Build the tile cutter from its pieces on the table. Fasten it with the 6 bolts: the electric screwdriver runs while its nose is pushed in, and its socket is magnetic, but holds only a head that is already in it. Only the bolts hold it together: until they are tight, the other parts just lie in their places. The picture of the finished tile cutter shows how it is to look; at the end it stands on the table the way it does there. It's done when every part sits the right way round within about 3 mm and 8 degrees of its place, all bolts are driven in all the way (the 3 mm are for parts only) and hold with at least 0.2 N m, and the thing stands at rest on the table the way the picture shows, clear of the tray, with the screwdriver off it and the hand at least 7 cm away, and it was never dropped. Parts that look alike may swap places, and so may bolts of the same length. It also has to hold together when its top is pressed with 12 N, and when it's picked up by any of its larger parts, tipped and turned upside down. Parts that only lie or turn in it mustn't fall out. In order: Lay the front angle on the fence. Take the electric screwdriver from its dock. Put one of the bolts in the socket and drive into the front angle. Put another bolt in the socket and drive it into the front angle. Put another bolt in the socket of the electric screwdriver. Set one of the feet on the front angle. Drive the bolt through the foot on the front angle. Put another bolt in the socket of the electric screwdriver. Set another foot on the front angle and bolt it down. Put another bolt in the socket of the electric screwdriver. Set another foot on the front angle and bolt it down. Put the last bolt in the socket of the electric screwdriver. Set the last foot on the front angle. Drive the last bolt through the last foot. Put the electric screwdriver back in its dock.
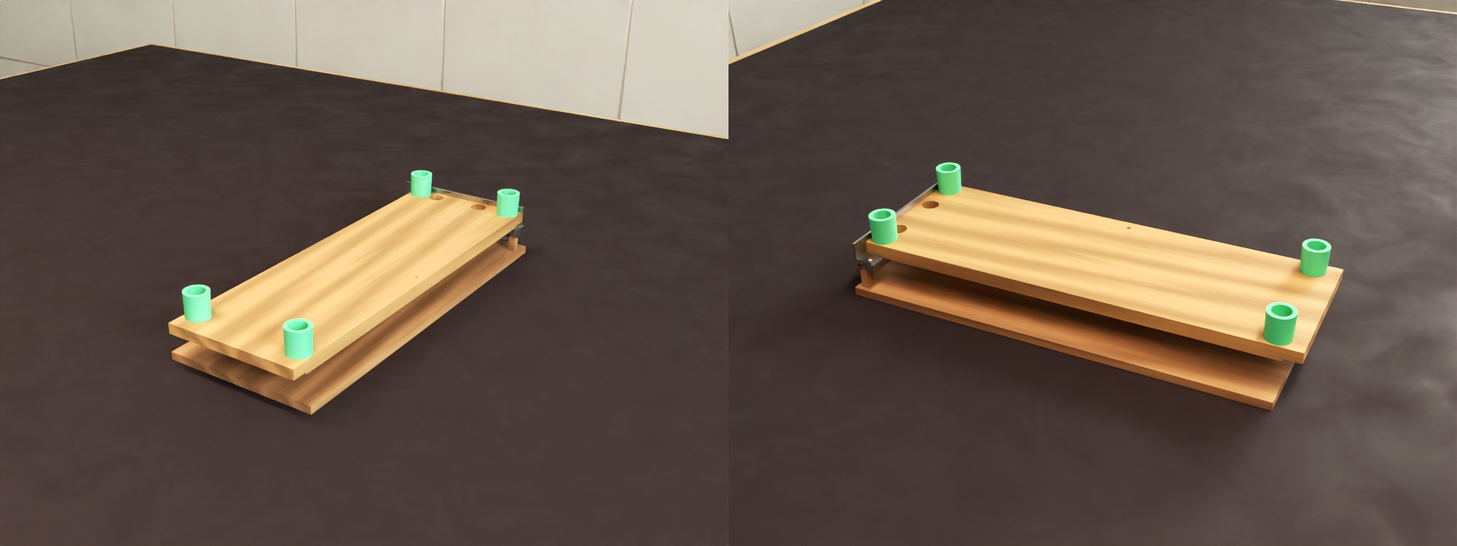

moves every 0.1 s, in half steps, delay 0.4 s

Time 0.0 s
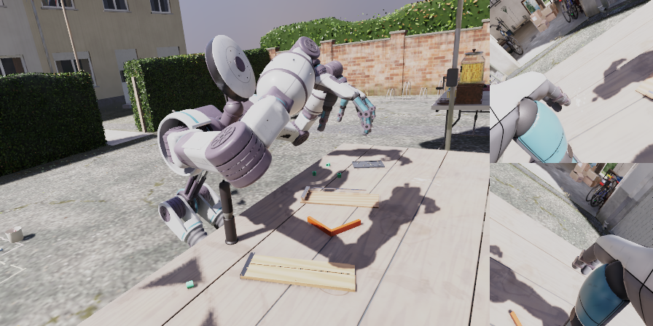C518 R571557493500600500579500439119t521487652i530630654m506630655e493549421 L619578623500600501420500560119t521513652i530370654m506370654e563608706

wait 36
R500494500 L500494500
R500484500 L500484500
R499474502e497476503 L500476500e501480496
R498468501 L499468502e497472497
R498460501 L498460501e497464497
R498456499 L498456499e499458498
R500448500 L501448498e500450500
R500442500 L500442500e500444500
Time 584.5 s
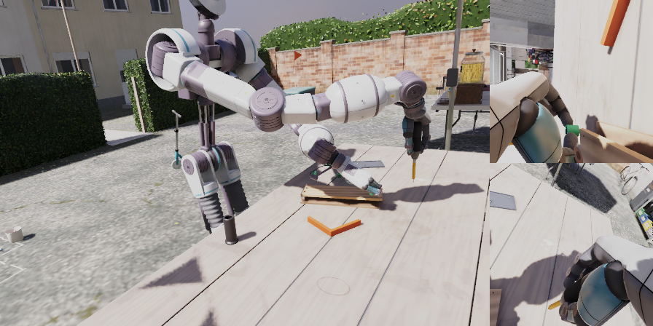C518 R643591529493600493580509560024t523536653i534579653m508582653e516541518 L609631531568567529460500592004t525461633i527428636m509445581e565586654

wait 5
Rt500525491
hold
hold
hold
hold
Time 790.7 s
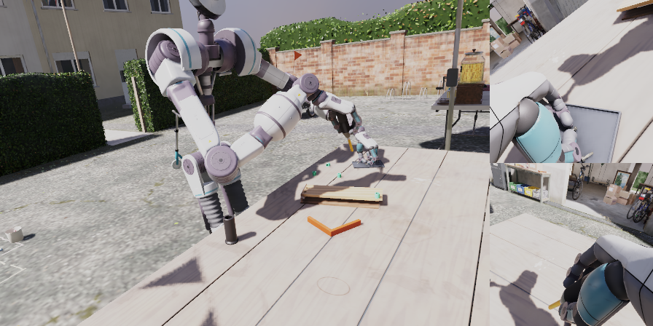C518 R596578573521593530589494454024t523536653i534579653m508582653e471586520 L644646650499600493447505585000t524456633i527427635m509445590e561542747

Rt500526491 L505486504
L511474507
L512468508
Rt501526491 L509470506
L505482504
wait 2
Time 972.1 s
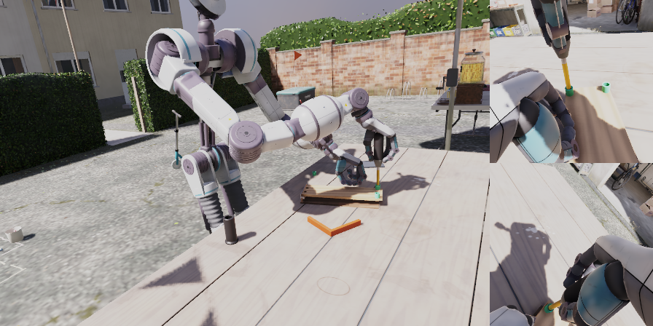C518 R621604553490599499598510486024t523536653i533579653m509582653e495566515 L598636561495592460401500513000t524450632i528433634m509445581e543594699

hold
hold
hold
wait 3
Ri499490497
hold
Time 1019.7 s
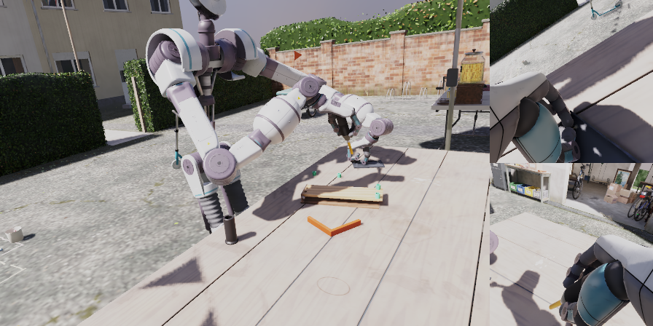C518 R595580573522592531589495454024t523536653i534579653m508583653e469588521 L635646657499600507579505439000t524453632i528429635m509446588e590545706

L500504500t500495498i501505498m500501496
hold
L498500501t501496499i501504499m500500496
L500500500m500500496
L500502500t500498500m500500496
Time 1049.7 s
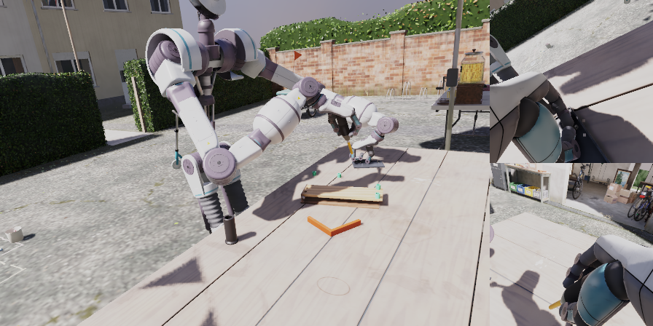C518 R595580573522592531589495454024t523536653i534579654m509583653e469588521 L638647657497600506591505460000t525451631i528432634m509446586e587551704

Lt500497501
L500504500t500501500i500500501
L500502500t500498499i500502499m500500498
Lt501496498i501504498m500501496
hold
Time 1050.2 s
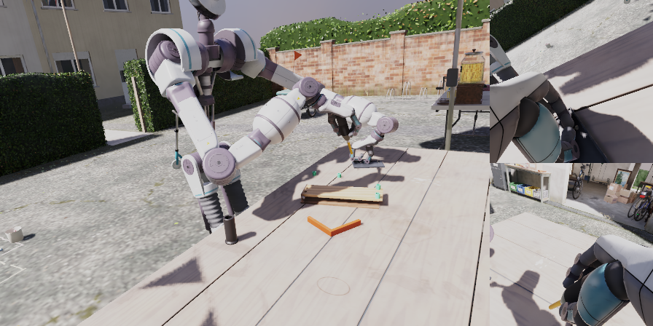C518 R595581573522592531589495454024t523536653i534579654m509583653e469588521 L638646657497600506591505460000t524451633i528433635m509446593e587551704

Lt500498499i500502499m500500496
Lm500500496
Lm500500496
Lt501498499m500500497
Lm500499498e478538496
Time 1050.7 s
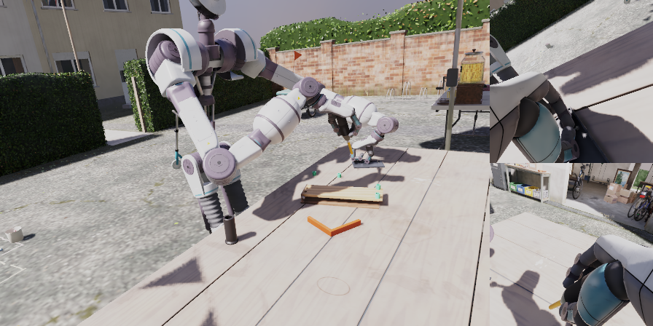C518 R595581573522592531589495454024t523536653i534579654m509583653e469588521 L638646657497600506591505460000t524450632i528434635m509447589e587551704

hold
Lm500499499
hold
hold
hold
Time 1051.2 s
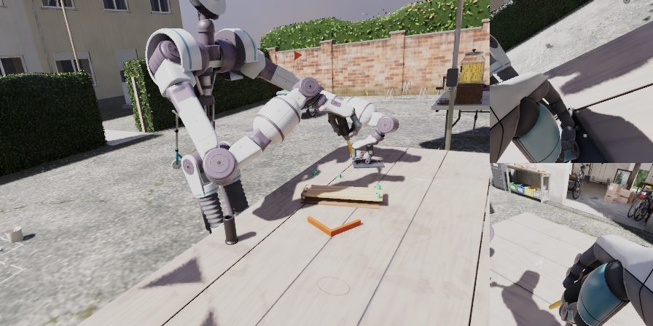C518 R595581573521592532589495454024t523536653i534579654m509583653e469588521 L638646657496600506591506460000t524450632i528434635m509446584e586554703

hold
hold
hold
hold
hold
hold
hold
Rt502525492
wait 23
L500500500e504492501
L500496500m500500499
L500494500e507486504
L500492500m500500498
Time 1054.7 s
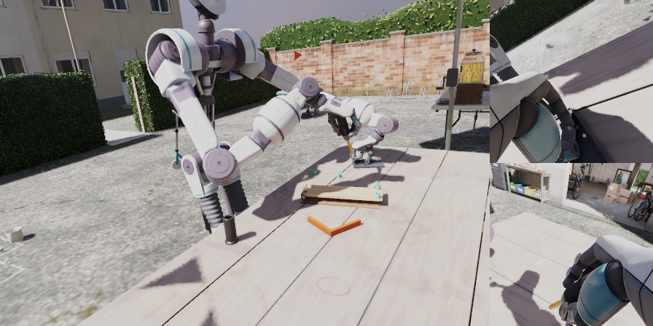C518 R595581573521592531589495454024t523536653i534579654m509583653e469588521 L638646657497600506591505460000t524450632i528434635m509445584e585556703

L502490501e509482505
L500486500
Rm499484493 L498484499e509480506
L498488501
hold
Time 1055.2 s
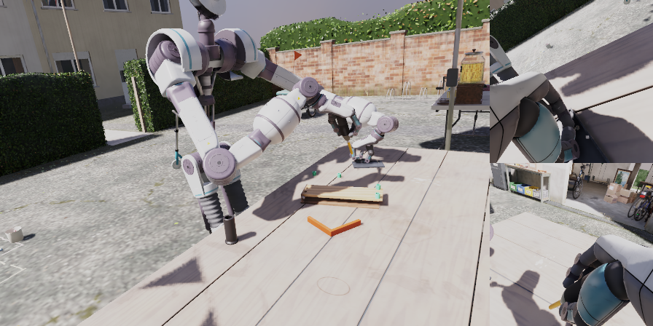C518 R595581573521592531589495454024t523536653i534579654m509583653e469588521 L638645657497600506591505460000t524450632i528434635m509445582e586553704

hold
hold
hold
Rt501525492
hold
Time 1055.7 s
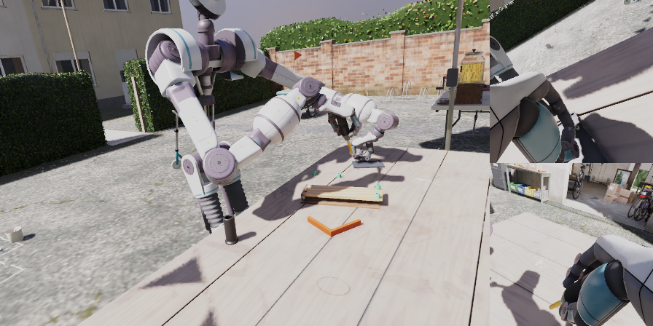C518 R595581573521592531589495454024t523536653i534579654m508583653e469588521 L638642657497600506591505460000t524450632i528434635m509445582e587549706

hold
hold
hold
hold
hold
hold
Lt500498499
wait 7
Ri498492497
L500498500
L500482500e509482506
L499464498500496500500e516466511
L497458489504486501500e517464505
L491462479510476501500e517474492
L487476472512470501500
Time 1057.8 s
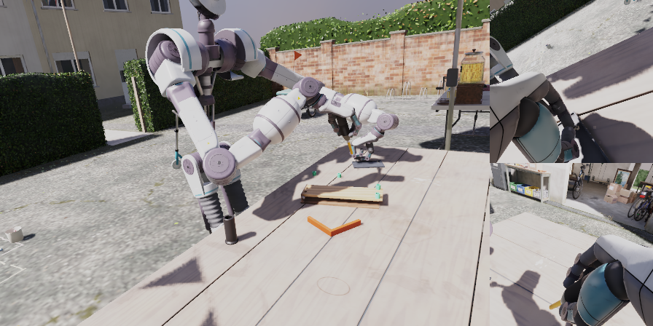C518 R595581573521592531589495454024t523536653i533579653m508583653e469588521 L638642657497600506591505460000t524450632i528434635m509445582e587549705

L490486468512466501500
L488494468514464502500
L488496468514464502500
L488494468514464502500
Rt500525492 L488494468514464502500e504506485
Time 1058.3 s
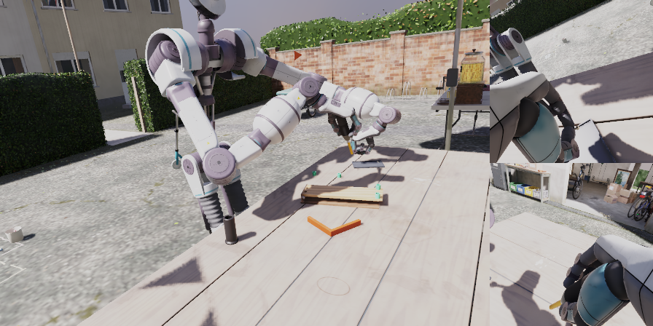C518 R595580573522592531589495454024t523536653i533579653m508583653e469588521 L636633653495599512597507478000t524450632i528434635m509445582e591542706

L488494468514464502500
L490494468512464501500
L490492468512464501500
L489492470512466501500
L492494469512466503500
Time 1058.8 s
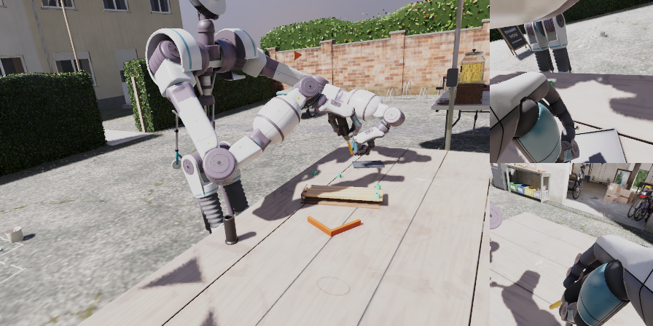C518 R595581573521592531589495454024t522536653i533579653m508583653e469588521 L633631644488596524599509513000t524450632i528434635m509445582e592546700

L492494469511464505500
L491494471513464506500
L491494471511464505500
L491494471509464506500
L491496471508464508500e496502499
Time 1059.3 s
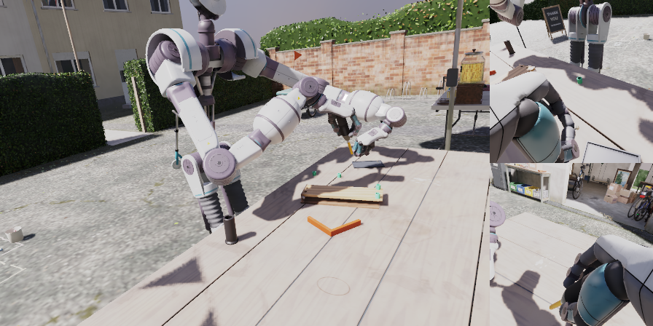C518 R595581573522592531589495454024t522536653i533579653m508583653e469588521 L630629636478593530589507545000t524450632i528434635m509445582e592548697

L489496470508464510500
L489494472508464510500
L488498476507464512500
L490496475507464512500
L492494475507464512500
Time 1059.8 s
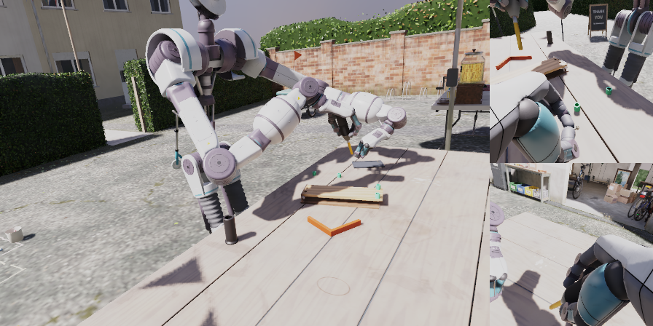C518 R595580573522592531589495454024t522536653i533579653m508583653e469587521 L626627626460587528566506575000t524450632i528434635m509445582e591550696

L488496474505464512500
L488496474505464512500
L488494474505464512500
L490494475503464513500
L490494476503462513500
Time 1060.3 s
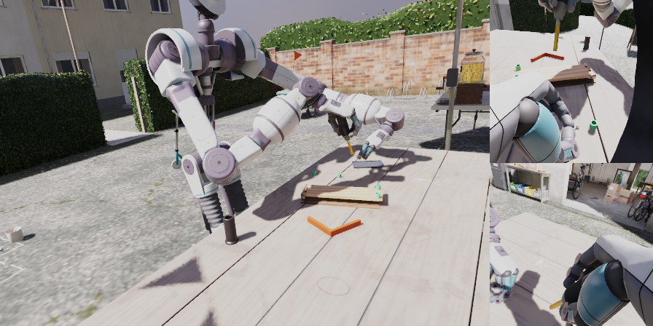C518 R595581573522592531589495454024t522536653i533579653m508583653e469587521 L623626619444580520540506591000t524450632i528434635m509445582e589552698

L487496478501462513500
L487496478501464513500
L488496476499464512500
L488496474497462512500
L486496475496462514500
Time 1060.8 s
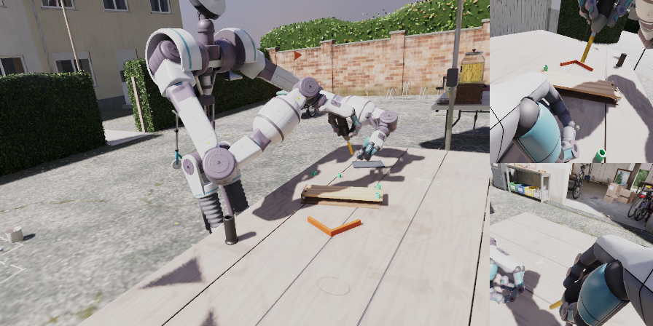C518 R595581573521592532589495454024t522536653i533579653m508583653e469587521 L620624611431572502507504600000t524450632i528434635m509445582e585554705

L484496477494464513500
L485496477492464512500
L485496477492462512500
L485496477492462512500
L484496477493464511500e470502542
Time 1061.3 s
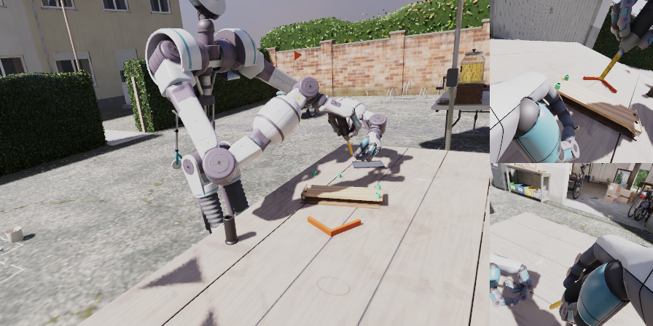C518 R595581573521592532589495454024t522536653i533579653m508583653e469587521 L616622603426563477473503596000t524450632i528434635m509445582e578556715

L482496476493464511500
L482496476492462512500
L482494474491462512500
L482498476491464510500
L480498476493466511500
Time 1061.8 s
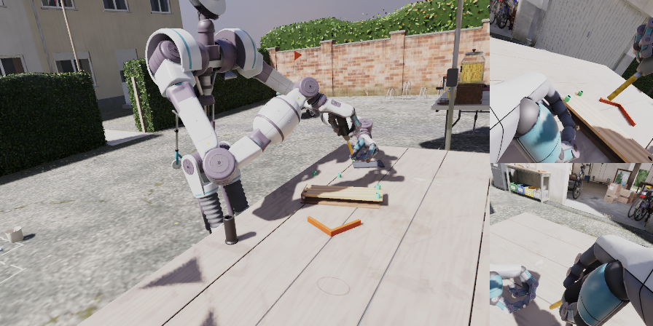C518 R595581573521592532589495454024t522536653i533579653m508583653e469588521 L613621596431553450443503582000t524450632i528434635m509445582e570557725

R500498500 L484498477493470511500
R507502506 L486498482496476507500
R512510509501498502500 L491498489496484505500e476516506
R510508509 L497498495498492501500
hold
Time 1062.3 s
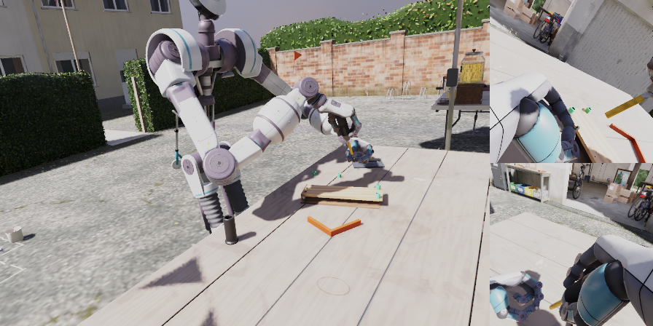C518 R595581573521592532589495454024t522536653i533579653m508583653e469588521 L609619588446542427420500559000t524450632i528434635m509445582e561560733

L498500499500498500500
hold
hold
hold
hold
